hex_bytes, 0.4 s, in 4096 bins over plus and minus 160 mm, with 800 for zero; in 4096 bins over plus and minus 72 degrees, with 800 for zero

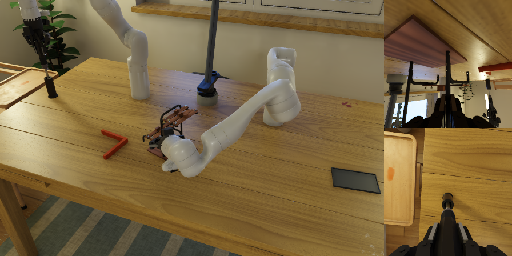R -701 568 1479, 0 100 0, 97 0 -26, 30. L -110 718 977, -30 42 86, -95 -1 -32, 6. Camera 814, 0 57 82, 100 1 0

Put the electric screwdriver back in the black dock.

801801A13800800800FFF800800800800800800FFF
